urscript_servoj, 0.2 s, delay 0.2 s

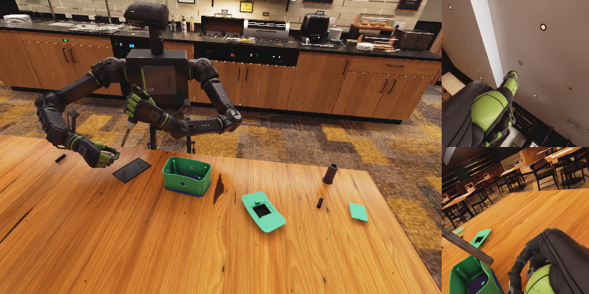R joints 57 54 -60 92 126 -41 10, 519 -121 193, -25 85 -47, 95 32 6, 0, tips 17 39 106, 19 51 108, 7 44 67, -10 41 59, -21 41 54. L joints 57 25 -61 94 17 36 132, 435 -68 402, -55 -76 35, -78 32 -54, 0, tips 55 -100 78, 22 -40 74, 6 -35 72, -11 -32 70, -28 -43 77. Torso joints 359. Base. Camera 1233 146 748, -80 13 -59, 12 99 5
servoj([0.9995, 0.9447, -1.0465, 1.6095, 2.1992, -0.7130, 0.1712]) # right
rq_move(255) # right
set_thumb([0.017, 0.039, 0.106]) # right
set_index([0.019, 0.051, 0.108]) # right
set_middle([0.007, 0.044, 0.067]) # right
set_ring([-0.010, 0.041, 0.059]) # right
set_little([-0.021, 0.041, 0.054]) # right
servoj([1.0011, 0.4339, -1.0595, 1.6324, 0.2901, 0.6225, 2.3026]) # left
rq_move(255) # left
set_thumb([0.055, -0.100, 0.078]) # left
set_index([0.022, -0.040, 0.074]) # left
set_middle([0.006, -0.035, 0.072]) # left
set_ring([-0.011, -0.032, 0.070]) # left
set_little([-0.028, -0.043, 0.077]) # left
set_torso([0.359])
set_base([0.000, 0.000, 0.0000])

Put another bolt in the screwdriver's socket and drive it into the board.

servoj([1.0719, 0.9856, -1.1047, 1.7082, 2.0717, -0.6400, 0.3163]) # right
set_thumb([0.019, 0.049, 0.101]) # right
set_index([0.021, 0.042, 0.103]) # right
set_middle([0.007, 0.045, 0.063]) # right
set_ring([-0.010, 0.042, 0.057]) # right
set_little([-0.021, 0.042, 0.051]) # right
servoj([1.0050, 0.4335, -1.0612, 1.6296, 0.2879, 0.6242, 2.3031]) # left
set_index([0.022, -0.040, 0.071]) # left
set_middle([0.005, -0.038, 0.069]) # left
set_ring([-0.011, -0.034, 0.067]) # left
set_little([-0.028, -0.043, 0.075]) # left
set_base([0.000, 0.000, -0.0001])
